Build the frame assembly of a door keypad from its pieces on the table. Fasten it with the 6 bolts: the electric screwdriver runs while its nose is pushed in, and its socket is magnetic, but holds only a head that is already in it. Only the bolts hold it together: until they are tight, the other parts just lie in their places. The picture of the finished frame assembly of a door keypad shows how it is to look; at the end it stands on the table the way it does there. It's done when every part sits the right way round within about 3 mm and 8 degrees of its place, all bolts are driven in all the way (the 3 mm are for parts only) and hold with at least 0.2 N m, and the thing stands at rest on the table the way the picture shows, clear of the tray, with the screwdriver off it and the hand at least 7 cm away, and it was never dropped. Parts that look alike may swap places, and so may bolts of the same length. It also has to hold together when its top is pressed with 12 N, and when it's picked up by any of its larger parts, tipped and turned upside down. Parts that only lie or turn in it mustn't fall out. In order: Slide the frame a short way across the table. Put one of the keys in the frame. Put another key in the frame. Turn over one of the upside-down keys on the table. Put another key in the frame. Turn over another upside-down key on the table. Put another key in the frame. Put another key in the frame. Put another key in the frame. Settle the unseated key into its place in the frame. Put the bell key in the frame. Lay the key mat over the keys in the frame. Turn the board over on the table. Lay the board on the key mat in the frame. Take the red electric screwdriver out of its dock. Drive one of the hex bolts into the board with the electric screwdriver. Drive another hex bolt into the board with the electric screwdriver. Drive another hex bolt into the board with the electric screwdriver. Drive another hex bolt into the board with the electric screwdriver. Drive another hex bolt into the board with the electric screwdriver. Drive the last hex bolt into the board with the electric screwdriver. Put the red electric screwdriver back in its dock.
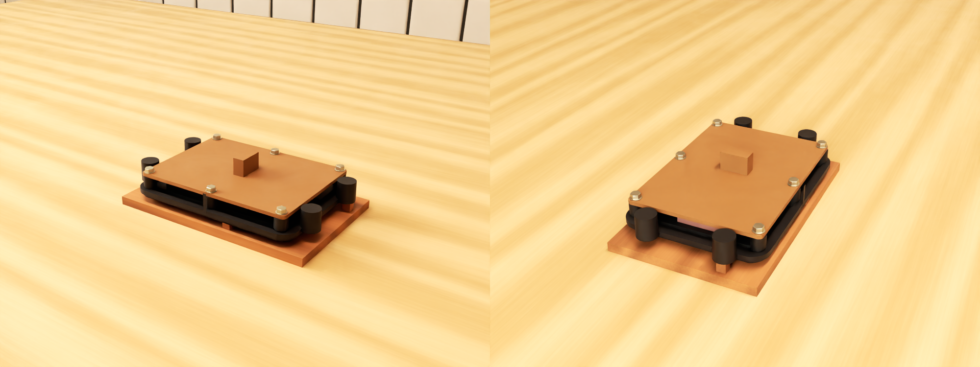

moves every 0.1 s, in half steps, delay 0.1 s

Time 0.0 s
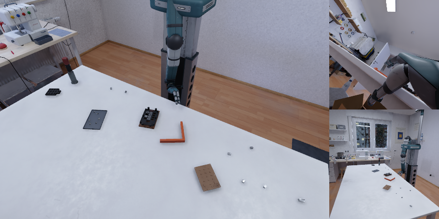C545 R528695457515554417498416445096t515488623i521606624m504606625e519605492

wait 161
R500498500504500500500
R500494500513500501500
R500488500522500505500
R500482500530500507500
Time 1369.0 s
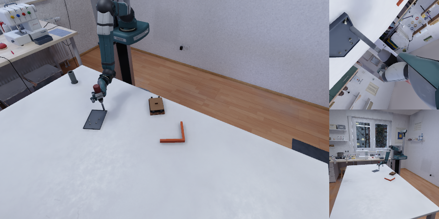C545 R402657427429502430570492429000t535565603i520539566m505539564e425573519

R494520500
R498516501
R500512500m501508494
R500512500
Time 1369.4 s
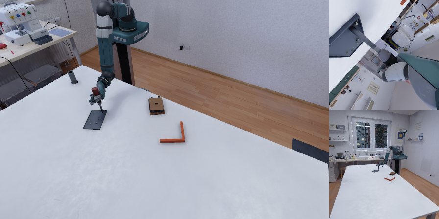C545 R400661426428502431569492428000t535565603i520539566m505539564e424576518

R500512500
hold
R500502500
R500492500
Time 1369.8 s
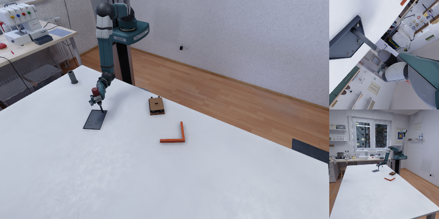C545 R400662426428503431569492428000t535565603i520539566m506539565e423577518

R500486500500500500500
R497480497501500497500
R491484493506502494500
R483498487512502487500
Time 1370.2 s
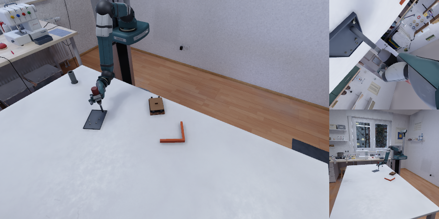C545 R400659426428504431569492428000t535565603i520539566m506539565e424574519

R478508480519504481500
R476514479523506475500m500508493
R474518481525506474500
R474520481527508474500
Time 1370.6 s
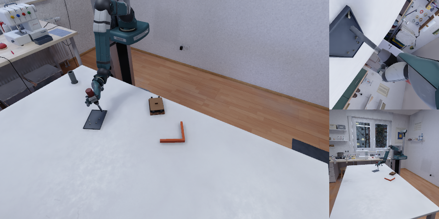C545 R395661422427522435565493425000t535565603i520539566m506539565e422571520

R475522483527510474500
R478522486525510474500
R481524488525510474500m500508494
R480526490525512474500
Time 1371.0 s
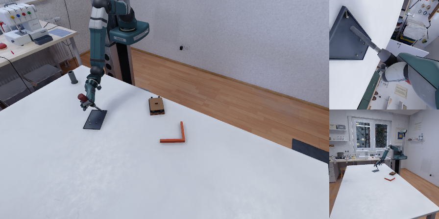C545 R389668419430546446559496419000t535565603i520539566m506539564e419570521

R479526495523514475500
R482526498523514475500
R485528501524514477500
R487528505524514477500
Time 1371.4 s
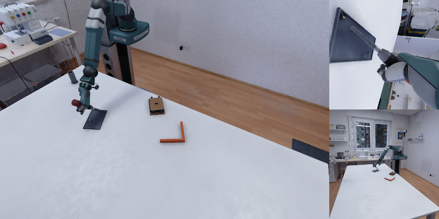C545 R384675418436567463550501414000t535565603i520539566m505539565e417573520

R487526506523514479500
R489520506517512483500
R498518505512510487500
R506516506507506491500
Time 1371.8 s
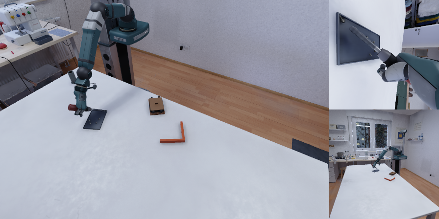C545 R381681420443580481542508410000t535565603i520539566m505539565e414578519

R511512507
hold
R504500501
hold
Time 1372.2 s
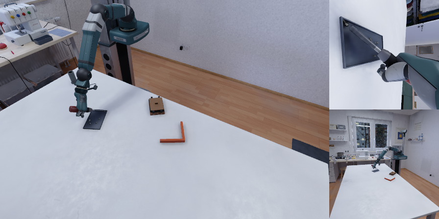C545 R382684421446583485540510409000t535565603i520539566m505539565e414579519

hold
hold
hold
Rm500508493
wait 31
Rm501508494
hold
hold
hold
R506500498502498499500
R509502497504496501500m500508494
R510502499
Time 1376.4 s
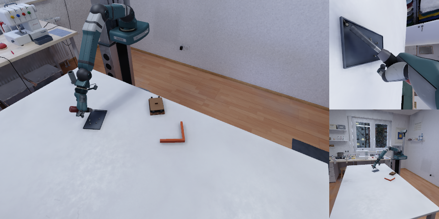C545 R382685421446583485541510409000t535565603i520539566m506539565e415579519

R508502499
R507500502
R505500502
R504500501
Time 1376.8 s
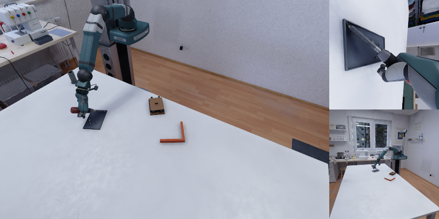C545 R384686421446583486542512410000t535565603i520539566m506540565e415580518

R504502501
R503502501
R503502503
Rm500508493
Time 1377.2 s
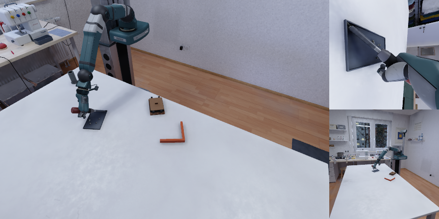C545 R384686421446583485542511410000t535565603i520539566m506540565e415580518

R504498501500498500500
R507498495503494503500
R511498490506490504500
R512498487506488506500
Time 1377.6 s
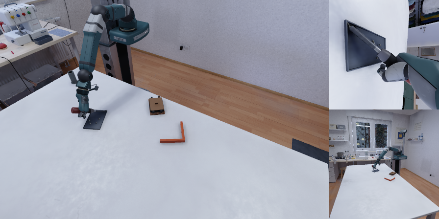C545 R384686421446583485543513411000t535565603i520539566m505539564e415581518

R514498487506488506500
R514498487506488506500
R514500487506486506500
R515500488506486506500
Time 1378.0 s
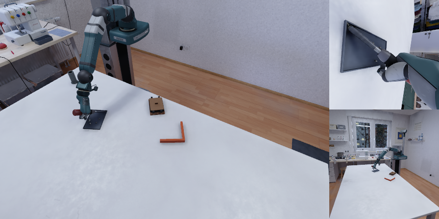C545 R386686418443581485550519415000t535565603i520539566m505540564e417583517

R515500488506488506500
R513500489505488507500
R513500489505488507500
R514500491505488507500
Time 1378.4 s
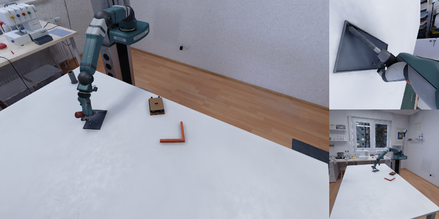C545 R389685414440578483557526422000t535565603i520539566m505540564e418587516

R514500491504488505500
hold
R503500501500498500500
R501498502
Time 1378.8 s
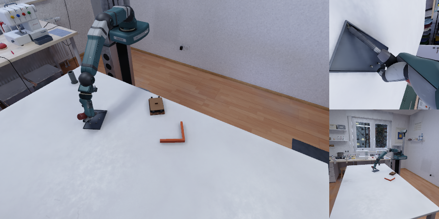C545 R392685412439577481561531427000t535565603i520539566m505540564e420589515

R503496501
R503494501
R501494502
R501496504
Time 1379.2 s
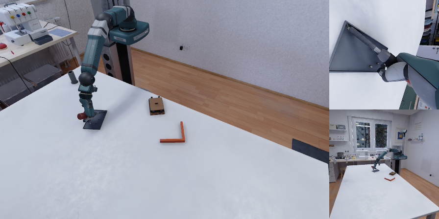C545 R392685412438576480562531428000t535565603i520539566m505540564e420589515

R501496504
R501496502
R501496497
R501496496
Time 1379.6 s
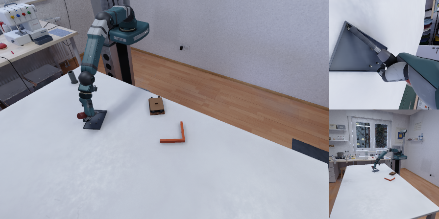C545 R392684412438576480561531427000t535565603i520539566m505539564e420588515

R498494494
R498492494
R498488494
R501482497496498501500
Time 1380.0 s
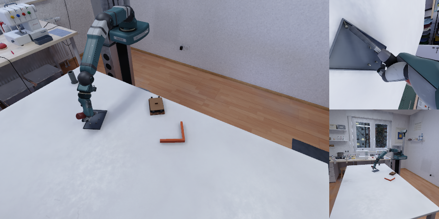C545 R391683411438576481561531427000t535565603i520539566m505539564e419589515

R506474500491496503500
R515470506483494506500
R518468511475492509500
R521466512472492510500
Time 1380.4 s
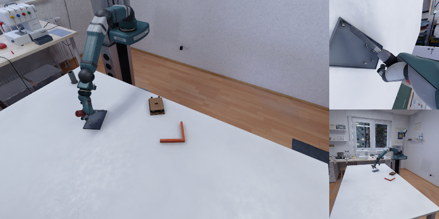C545 R392678411437573473562528427000t535565603i520539566m505539564e420583517

R524464515470492511500
R523466517469492513500
R524468519469490513500
R524468521469492513500
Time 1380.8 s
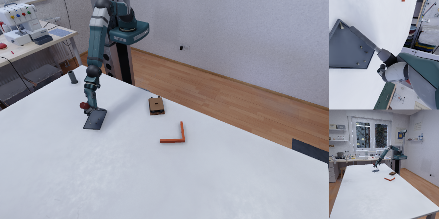C545 R396671413433558454565516426000t535565603i520539566m505539564e423571520

R522470522469492513500
R522472526469492515500
R523474528469494515500
R521476531469494513500
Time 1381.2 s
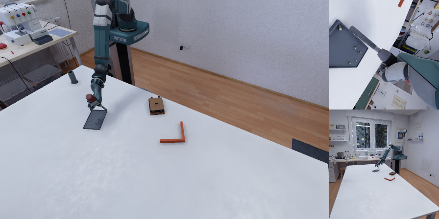C545 R401663418431538439568506427000t535565603i520539566m505539564e425567521

R520480533469496513500
R519482531470496512500
R516484528472496512500
R512488523478498510500
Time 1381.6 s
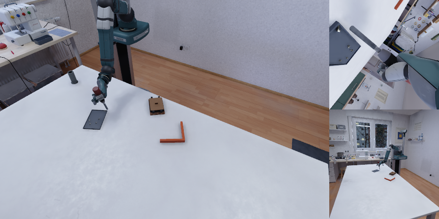C545 R406658424431516430571496429000t535565603i520539566m505539564e427568521

R510494518484498508500
R505496509
hold
R500498500
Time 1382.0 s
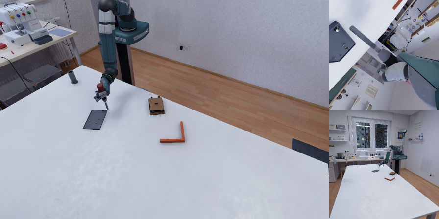C545 R408656428431503428572491431000t535565603i520539566m505539564e427571519

hold
hold
hold
hold
hold
hold
hold
Rm501508494
hold
hold
Rm500508494
hold
hold
hold
hold
hold
hold
Rm500508494
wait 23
Rm499508493
Ri502509491
hold
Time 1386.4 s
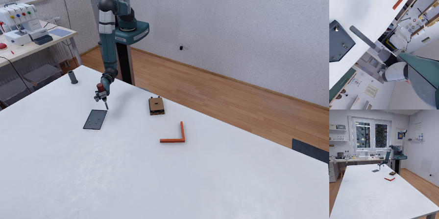C545 R408656428431503428572491431000t535565603i520539566m505540564e427571519

Rm500508494
hold
Ri501509492m501508494
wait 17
R494500500499502498500
R480504496
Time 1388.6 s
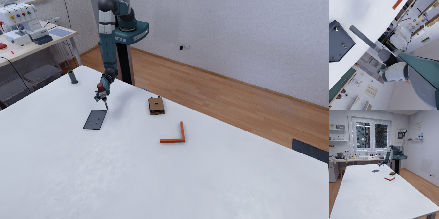C545 R408656428431503428572491431000t535565603i520539565m505539564e427571519

R470506493498504501500
R466506493499506503500
R471508495
R485516499
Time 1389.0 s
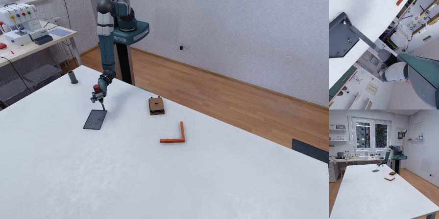C545 R402657426429501430570491429000t535565603i520539565m505539564e425573519

R494520500
R498518501499500498500i501509493
R498514501
R500512500502500499500
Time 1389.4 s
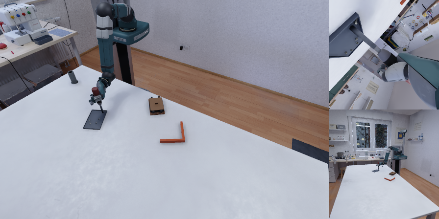C545 R400661426428501431569490428000t535565603i520539565m505539564e424577517

R500512500
hold
R501504502
R500494500
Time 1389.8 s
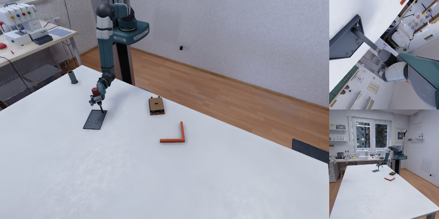C545 R400662426428502431569490428000t535565603i520539566m505540564e423578517

R499488498
R497482499502500499500
R492482494506502494500i501509492
R485494488512502487500
